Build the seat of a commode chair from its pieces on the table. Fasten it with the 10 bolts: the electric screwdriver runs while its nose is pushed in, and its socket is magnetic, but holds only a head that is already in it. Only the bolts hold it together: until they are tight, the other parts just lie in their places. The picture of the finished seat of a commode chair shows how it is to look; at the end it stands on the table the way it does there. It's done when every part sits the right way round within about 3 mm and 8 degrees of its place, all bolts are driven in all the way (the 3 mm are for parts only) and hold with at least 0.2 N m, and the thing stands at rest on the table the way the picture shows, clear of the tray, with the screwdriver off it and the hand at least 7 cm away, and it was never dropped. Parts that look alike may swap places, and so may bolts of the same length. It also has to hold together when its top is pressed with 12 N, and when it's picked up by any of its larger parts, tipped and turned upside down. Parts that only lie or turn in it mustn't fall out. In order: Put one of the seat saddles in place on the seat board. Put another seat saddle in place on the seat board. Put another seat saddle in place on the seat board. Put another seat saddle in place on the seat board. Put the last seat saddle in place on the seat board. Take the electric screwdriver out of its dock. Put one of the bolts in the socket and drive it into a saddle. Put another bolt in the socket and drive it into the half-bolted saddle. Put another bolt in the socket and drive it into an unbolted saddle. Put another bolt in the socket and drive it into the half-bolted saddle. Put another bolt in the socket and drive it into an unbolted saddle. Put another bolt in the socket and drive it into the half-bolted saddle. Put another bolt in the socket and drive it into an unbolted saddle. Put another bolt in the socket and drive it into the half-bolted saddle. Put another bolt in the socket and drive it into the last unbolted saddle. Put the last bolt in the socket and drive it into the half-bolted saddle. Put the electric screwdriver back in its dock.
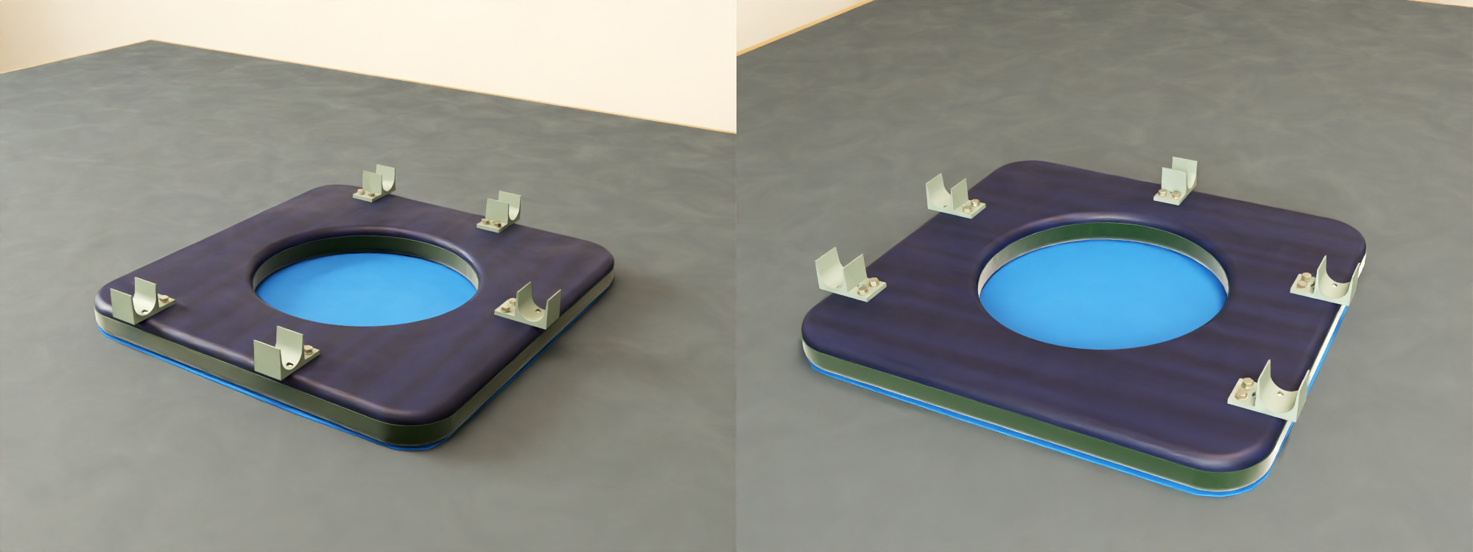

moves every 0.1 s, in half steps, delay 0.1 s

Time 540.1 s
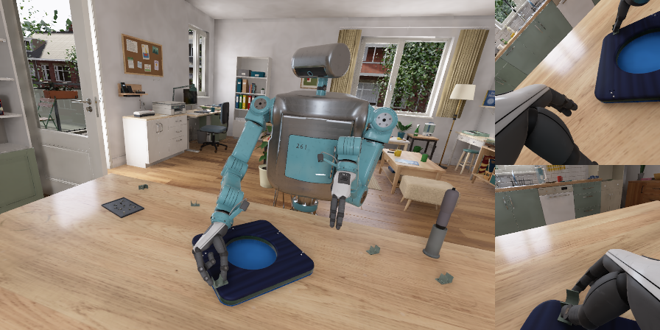C518 R488613373537572441412507453008t515530624i515563625m507545563e492580486 L575590422503600507531492595096t515512623i521394624m504394625e613593476

hold
hold
Re553518495
hold
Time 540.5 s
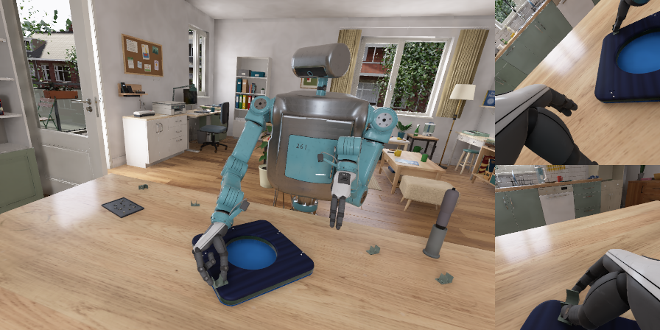C518 R488613373537572441412508453009t515530625i516563625m507545563e495581486 L575590422503600507531492595096t515512623i521394624m504394625e613593476

hold
hold
Rt500507498
hold
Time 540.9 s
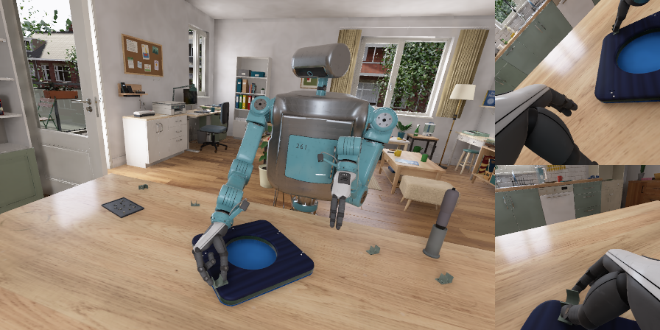C518 R488613373537572441412508453008t515531624i516563625m507545563e498582486 L575590422502600507531492595096t515512623i521394624m504394625e613593476

hold
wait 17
Rt499507498
hold
hold
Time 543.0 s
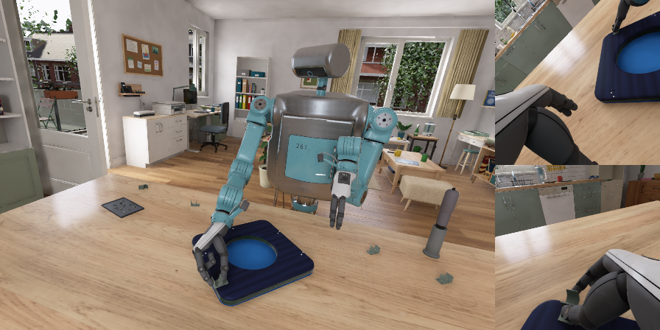C518 R488613373537572441412508453008t515531624i516563625m507545563e498582486 L575590422503600507531492595096t515512623i521394624m504394625e613593476

hold
hold
Rt500507498
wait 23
Rt501507498
hold
hold
hold
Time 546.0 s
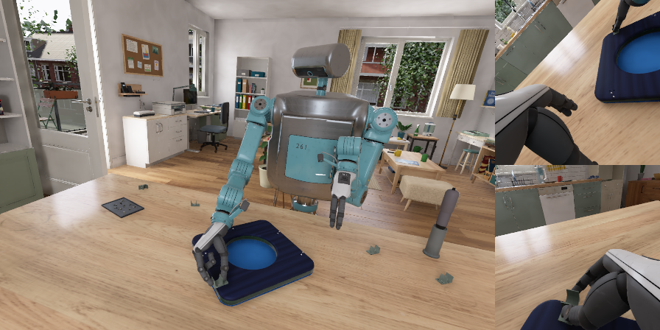C518 R488613373537572441412508453008t515530624i516563625m507545563e498582486 L575590422503600507531492595096t515512623i521394624m504394625e613593476

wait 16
Rt500507499
hold
hold
Rt500507498
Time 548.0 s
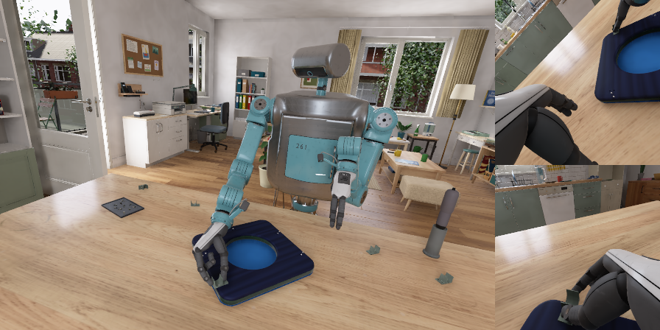C518 R488613373537572441412507453009t515530624i515563625m507545563e498582486 L575590422503600507531492595096t515512623i521394624m504394625e613593476

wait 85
Rt500504499i500497499
Rt500501500i500499500
Rt500499500i500501500
Rt500498500i500502500
Rt500498500i500502500
Rt500497500i500503500
Rt499496500i500502500
Rt499496500
hold
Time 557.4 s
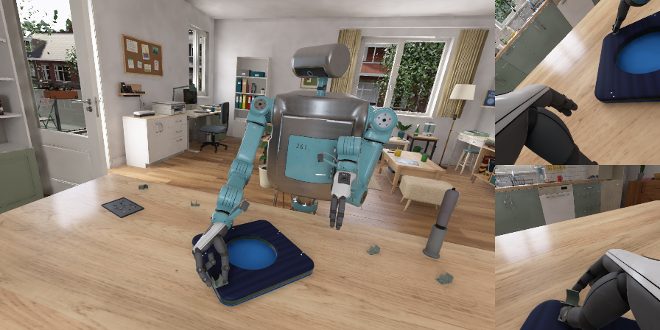C518 R488613373537572441412508453016t515525624i515567625m507545563e498582486 L575590422503600507531492595096t515512623i521394624m504394625e613593476

hold
Rt499498500
hold
R500500500t499499500
R500496500e493498500
R500488500e483494501
R500474500m500499502e474490500
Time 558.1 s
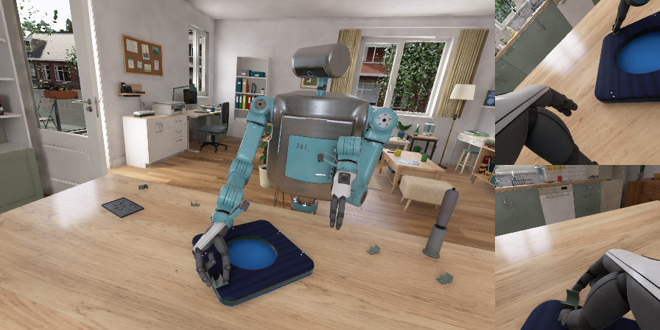C518 R488612373537572441412507453017t515524624i515567625m507545563e496582486 L575590422502600507531492595096t515512623i521394624m504394625e613593476

R502464501i500501500m500499506e471488498
R500460500i500502500
R500464500t501500500m500500506e482490496
R500472500m500500502
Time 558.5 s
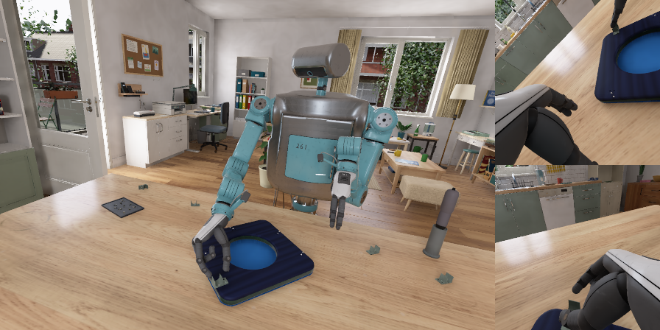C518 R488605373537572441412507453017t515524624i515569625m507544569e492580486 L575590422503600507531492595096t515512623i521394624m504394625e613593476

R498482499m500500502
Rm500500502
R500498500
Rm500500502
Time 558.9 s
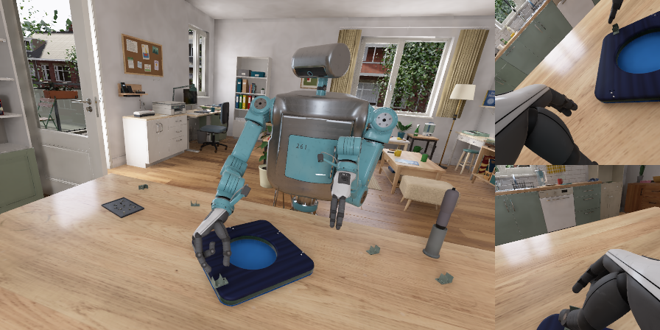C518 R488602373537572441412507453017t515524624i515569625m507543573e491579485 L575590422503600507531492595096t515512623i521394624m504394625e613593476

Rm500500502
hold
Rm500500502
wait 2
B500494500
B501482500
R497500501 B502468500
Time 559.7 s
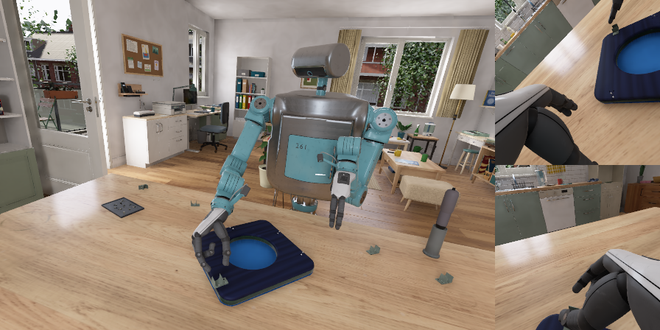C518 R484602374537572441412507453017t515524624i515569625m507543575e488579486 L571590423502600507531492595096t515512623i521394624m504394625e610593477

L494500501500500500500 B503456500
B503447500
B503441500
B504438500
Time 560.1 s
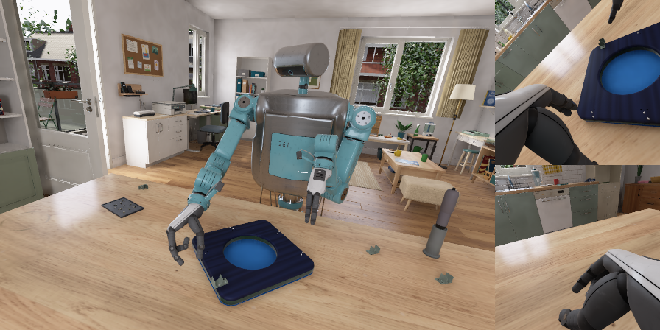C518 R464602379537572441412507453017t515524624i515569625m507543575e467579492 L551590428502600507531492595096t515512623i521394624m504394625e589593483

B504440500
B503445501
B503452501
B502462500
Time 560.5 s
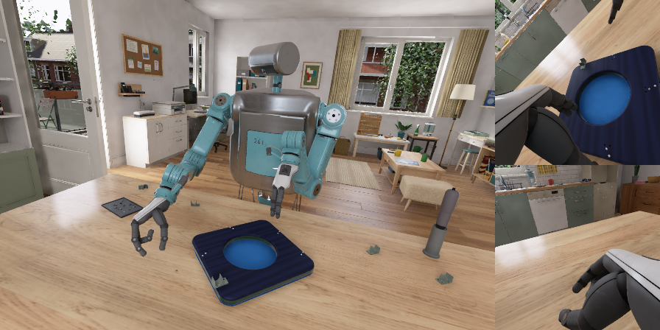C518 R438602386537572441412508453017t515524624i515569625m507543575e443579498 L525590435502600507530492595096t515512623i521394624m504394625e565593489

B501475500
B501489500
hold
hold
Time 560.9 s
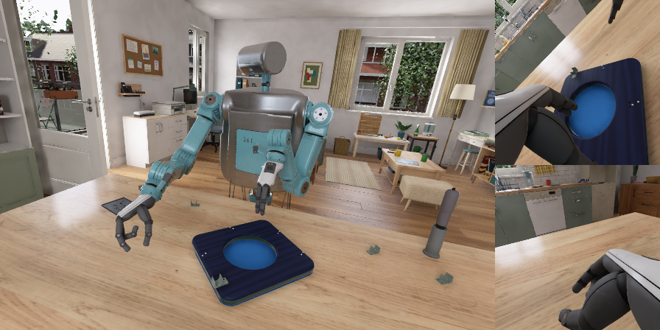C518 R433602387537572441412508453017t515524624i515569625m507543575e436579499 L520590436502600507530492595096t515512623i521394624m504394625e559593490

hold
hold
hold
hold
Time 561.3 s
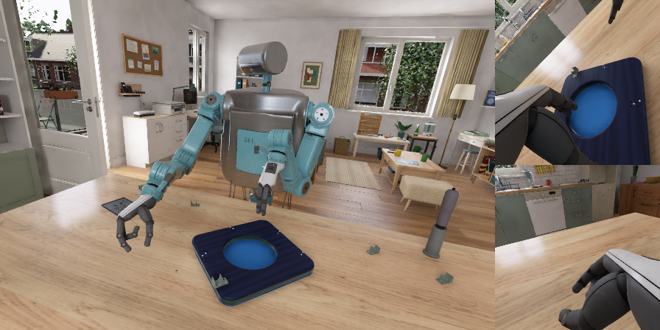C518 R434602387537572441412507453017t515524624i515569625m507543575e437579499 L521590436502600507530492595096t515512623i521394624m504394625e559593490

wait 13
E503501
E519505
E543511
E561515
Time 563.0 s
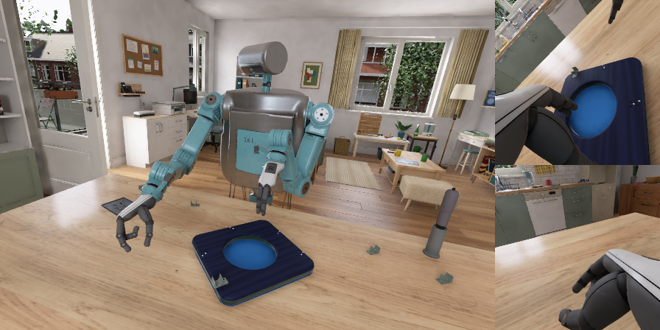C518 R434602387537572441412507453017t515524624i515569625m507543575e436579499 L520590436502600507530492595096t515512623i521394624m504394625e559593490

E559515
E539510
hold
hold
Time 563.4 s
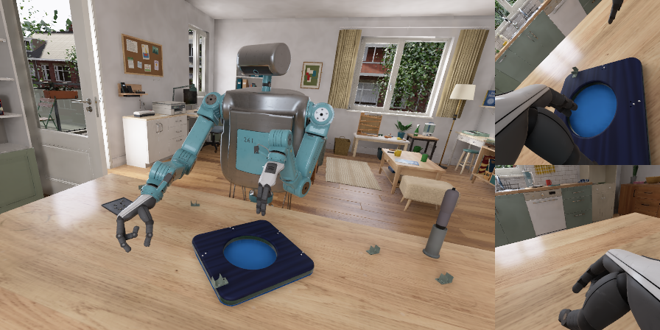C518 R434602387537572441412507453017t515524624i515569625m507543575e436579499 L520590436502600507530492595096t515512623i521394624m504394625e559593490

hold
hold
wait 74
R500500503500498500500t500497500i500503500
R502500511501490501500
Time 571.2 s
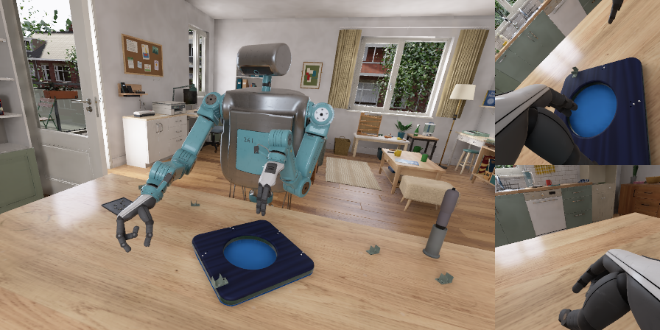C518 R434602387538572442412507453018t515524624i515570625m507543575e436579499 L520590436502600507530492595096t515512623i521394624m504394625e559593490

R504500523505480503500
R505498539508466506500
R506496554509450510500
R506498570511438512500
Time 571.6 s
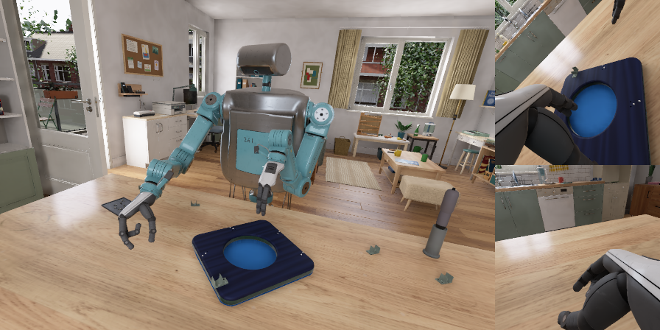C518 R435602393545576452422507438021t515521624i515572625m507543575e428578505 L520590436502600507530492595096t515512623i521394624m504394625e559593490

R507500577512430513500
R513500580509428516500
R516498580508428517500
R517500582506428519500
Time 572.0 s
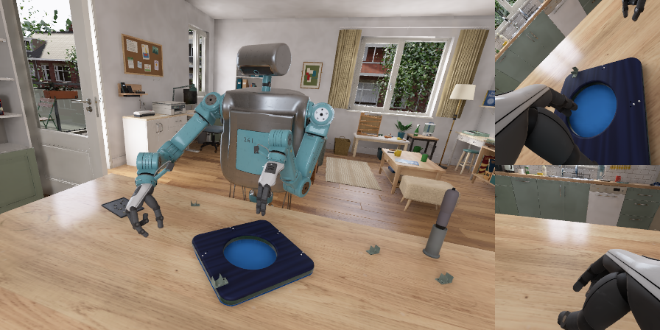C518 R437602410552584482460505409022t515521624i515572625m507543575e413572515 L520590436502600507530492595096t515512623i521394624m504394625e559593490

R514498581503426519500
R514498581500426518500
R517498582499428517500
R520498582496428517500
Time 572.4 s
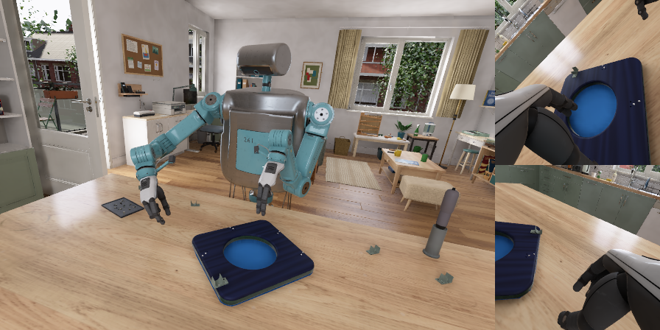C518 R440602428542591508510504401022t515521624i515572625m507543575e406567520 L520590436502600507530492595096t515512623i521394624m504394625e559593490

R521500583493428517500
R521500586491428516500
R519500587489428515500
R519502587488428514500
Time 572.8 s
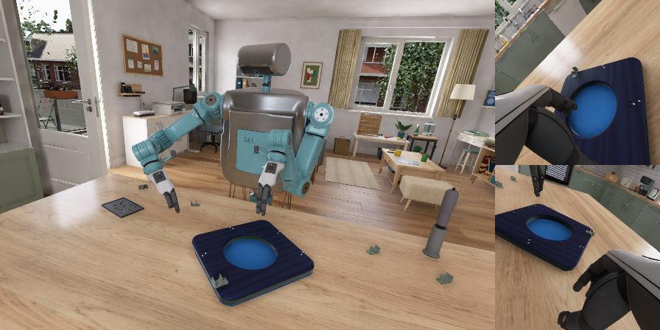C518 R444602447523596518557502418022t515521624i515572625m507543575e402564526 L520590436502600507530492595096t515512623i521394624m504394625e559593490

R518502586487428512500
R517500587485428511500
R515500589485430508500
R516502590483430505500
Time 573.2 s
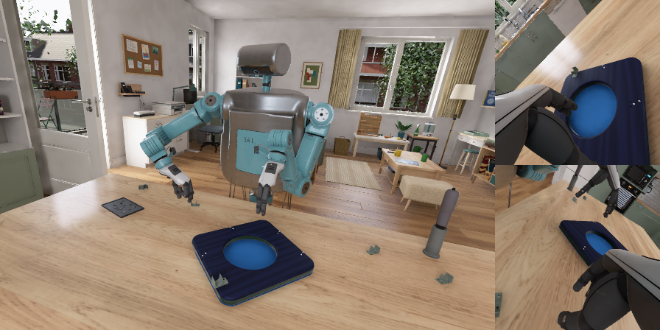C518 R447602465505599515590502457022t515521624i515572625m507543575e398560533 L520590436502600507530492595096t515512623i521394624m504394625e559593490

R517506587483432502500
R513514574484440501500
R508522560489450499500
R505528539493466498500
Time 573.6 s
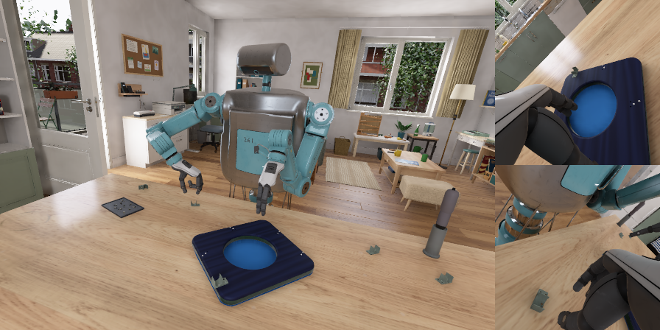C518 R450605482499600502600501505022t515521624i515572625m507543575e396557541 L520590436502600507530492595096t515512623i521394624m504394625e559593490

R502530520496482498500
R500526508
R500518503
R500508500501500501500
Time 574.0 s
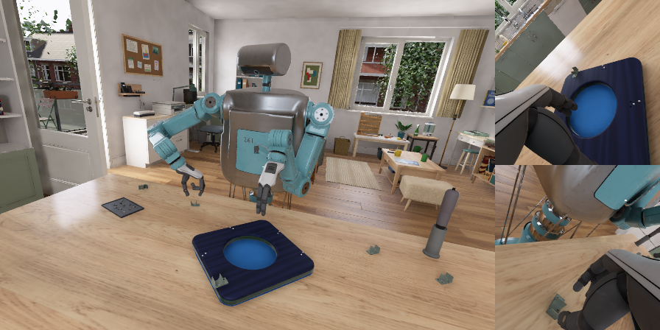C518 R450610485500600500599500513022t515521624i515572625m507543575e397558542 L520590436502600507530492595096t515512623i521394624m504394625e559593490

hold
hold
R500500500
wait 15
R500502500
R499508499
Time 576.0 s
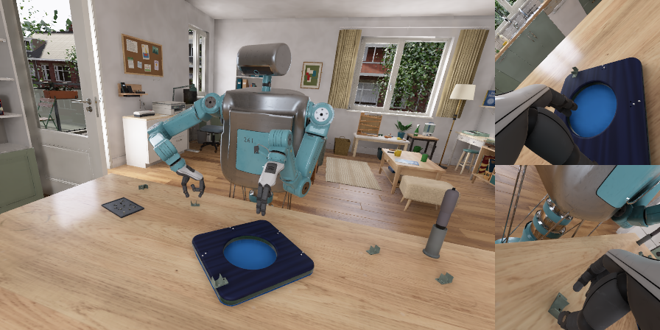C518 R450610485499600500599501513022t515521624i515572625m507543575e397559542 L520590436502600507530492595096t515512623i521394624m504394625e559593490

R499516499
R499524499
R500526500
R500526500
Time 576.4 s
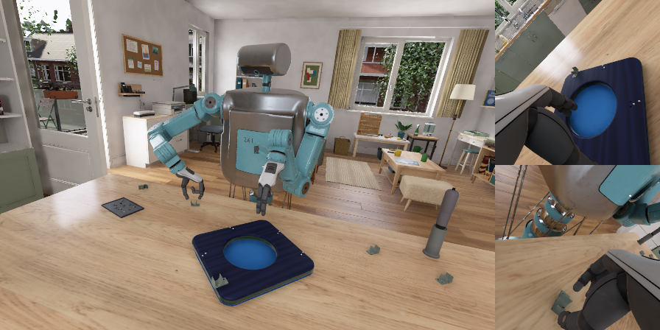C518 R450614485499600501599501513022t515521624i515572625m507543575e398560542 L520590436502600507530492595096t515512623i521394624m504394625e559593490

R499520499497498500500
R499512499
R500506500500500500500
R500502500
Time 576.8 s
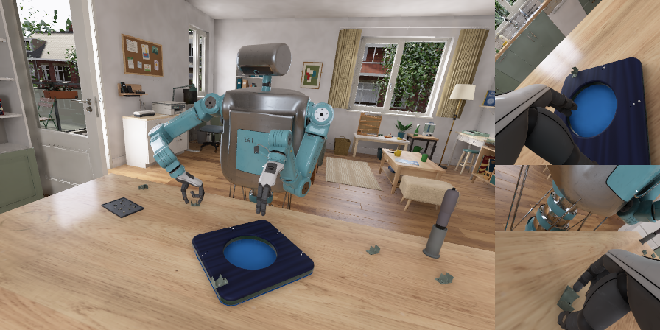C518 R450618484500600499599501514022t515521624i515572625m507543575e399561542 L520590436502600507530492595096t515512623i521394624m504394625e559593490

hold
Rt500503500i500499500
Rt500508500i500493500
Rt500510500i500490500
Rt500500501i500499500
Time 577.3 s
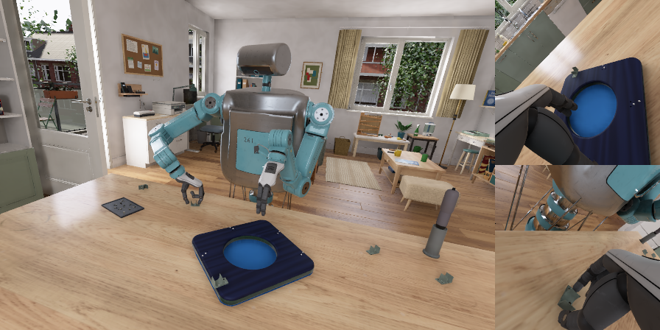C518 R450618484500600500599500514015t515526624i515569625m507543575e399562542 L520590436502600507530492595096t515512623i521394624m504394625e559593490

Rt500504499i500497499m500500498
Rt501508498i501494498m500500497
Rm500500497
Rt500506499m500500497
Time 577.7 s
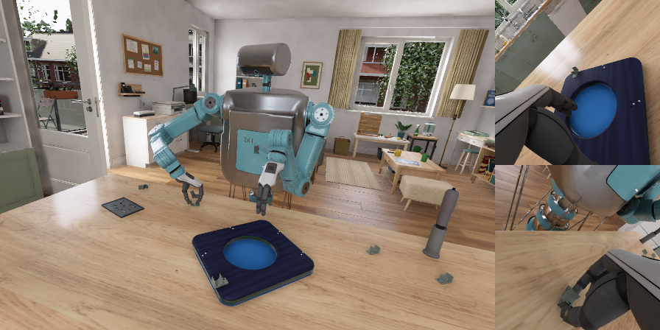C518 R450618484500600500599501514008t516531624i516564624m507544572e399562542 L520590436502600507530492595096t515512623i521394624m504394625e559593490

Rt500505499m500500497
Rm500500497
Ri500494499m500500497
Rm500500497
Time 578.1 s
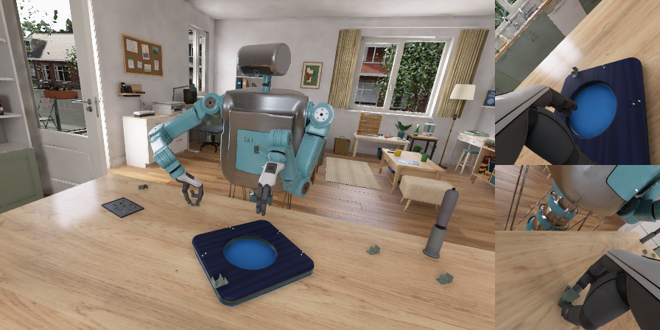C518 R450618484500600500599501514008t515531624i516564624m507544568e399561542 L520590436502600507530492595096t515512623i521394624m504394625e559593490

Rm500500497
Rt500506499m500500497
Ri501494499m500500497
Rm500501498
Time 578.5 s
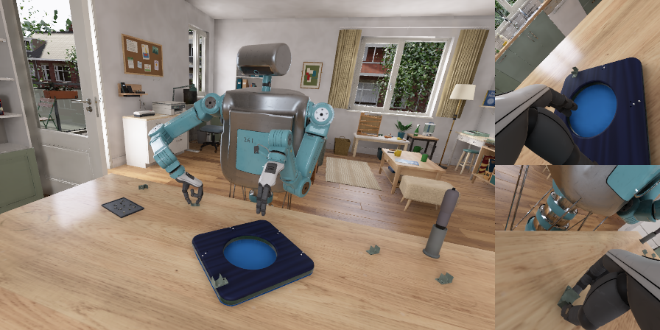C518 R450618484500600500599500514008t515531624i515564625m507544565e399561542 L520590436502600507530492595096t515512623i521394624m504394625e559593490

hold
Rt501507498i501493498m500501499
hold
hold
hold
Rt500507498
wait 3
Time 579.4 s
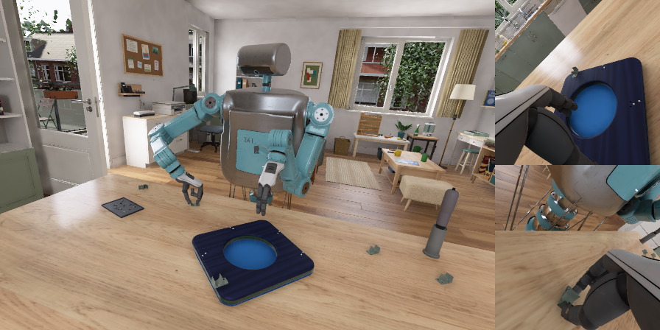C518 R450618484500600500599500514008t515531624i515564625m507545563e399561542 L520590436502600507530492595096t515512623i521394624m504394625e559593490

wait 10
R500498500 L503500497
R500494500 L510500493e513502491
R500486500 L521502484e529502479
R501470501 L538504474499502501500e553504466
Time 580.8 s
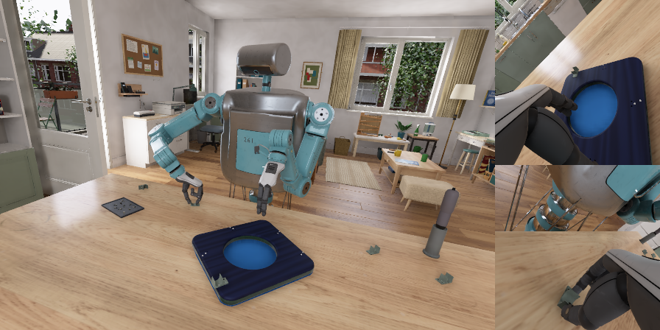C518 R450617485500600500599500514008t515531624i515564625m507545563e399561542 L522590435502600507530493595096t515512623i521394624m504394625e562594488

R504456499500502500500 L556504463499504501500e576502456
R510448491500508500500 L571502453497504500500e599494449
R520450477500518500500 L579502445497504500500e613484449
R533462459500530500500 L582504445499502501500e611480462
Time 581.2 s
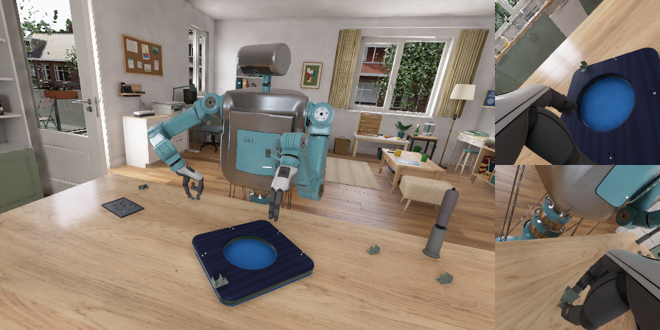C518 R451608483499600500600501510008t515531624i515564625m507545563e397559541 L534590427502600505533494594096t515512623i521394624m504394625e581593478

R548476443501540499500 L582504445497502503500
R556488431501548499500 L581504446497504503500
R561496424500554500500 L581504446
R562498423499556499500 L581502446497502500500
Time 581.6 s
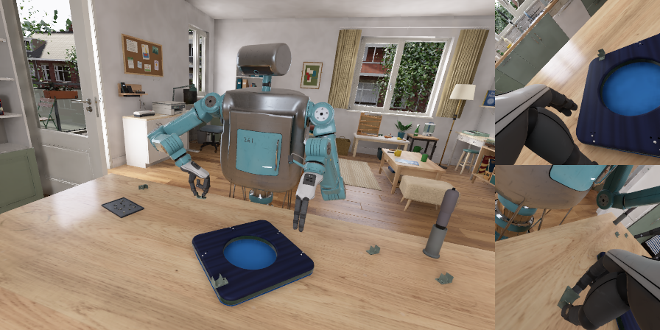C518 R461603471499600501598501479008t515531624i515564625m507545563e403566531 L551591415501600504535496593096t515512623i521394624m504394625e596589476

R562496423499556499500 L581502446496504501500
R564496418499556501500 L582504445
R565498417499556501500 L579504448497502500500
R564498418499556499500 L569504454497502500500
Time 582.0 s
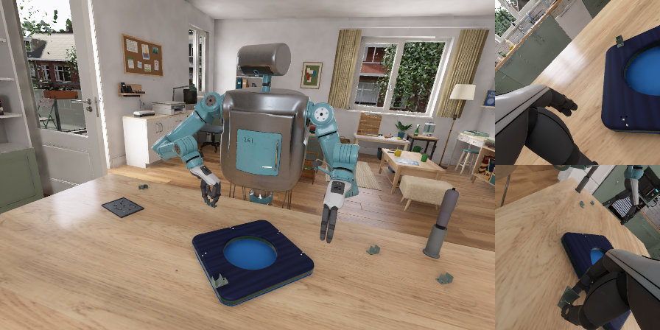C518 R476603452499600501578501438008t515531624i515564625m507545563e414575518 L571592402500600502537498593096t515512623i521394624m504394625e606585475

R558498424499552499500 L554502465497502500500
R550506433499546501500 L538500477497502500500
R540516448499536501500 L522500486
R527524467499524501500
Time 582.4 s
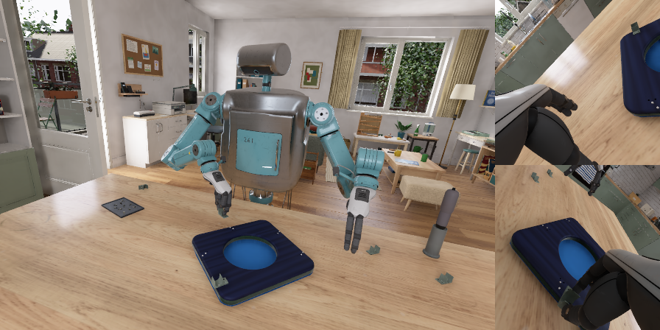C518 R486603439500600501556501417008t515531624i515564625m507545563e429580508 L579592397500600501539499592096t515512623i521394624m504394625e610583474

R515526484499514501500
R505524493
R501516499t501507499
hold
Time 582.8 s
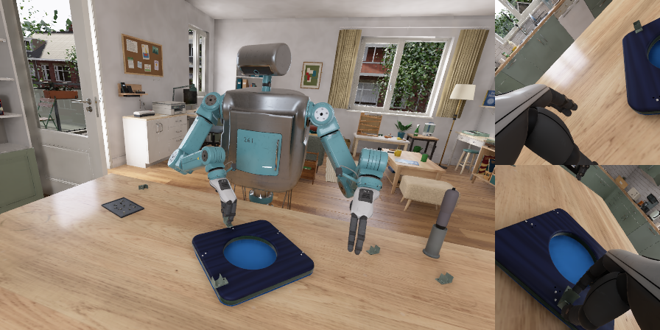C518 R489608435500600501549501413008t515531624i515563625m507545563e432582508 L580592396500600500539500592096t515512623i521394624m504394625e610583474

Rt501507498
hold
hold
hold
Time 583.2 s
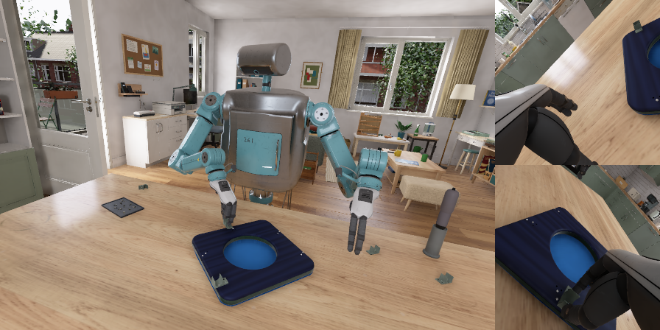C518 R489608435500600501549501413008t515531624i515564625m507545563e432582508 L580592396500600500539500592096t515512623i521394624m504394625e610583474

hold
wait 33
R501502501
R507502505499500499500
R512504511
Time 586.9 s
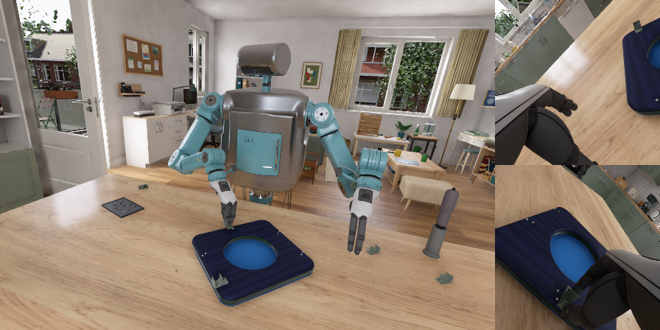C518 R490608436500600500549500413008t515531624i515564625m507545563e432583508 L580592396500600500539499592096t515512623i521394624m504394625e610583474

R515506514499500499500
R515508514499500499500
R512508508
R505506503
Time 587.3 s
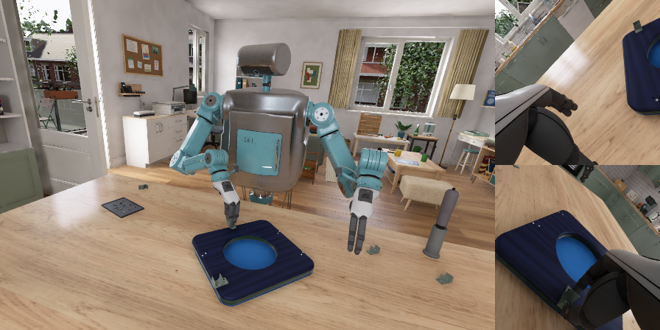C518 R493610438501600499549499413008t515531624i515564625m507545563e433584510 L580592396500600500539500592096t515512623i521394624m504394625e610583474

R501504501
hold
R501500501
hold
R500502500
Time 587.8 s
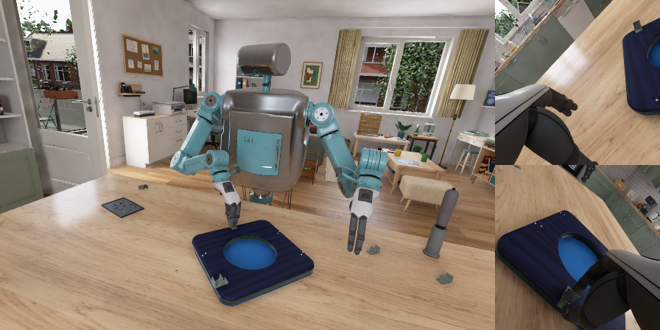C518 R493610438501600499549499413008t515531624i515564625m507545563e433584511 L580592396500600500539500592096t515512623i521394624m504394625e610583474

R496502498
R497500497
hold
R504500499
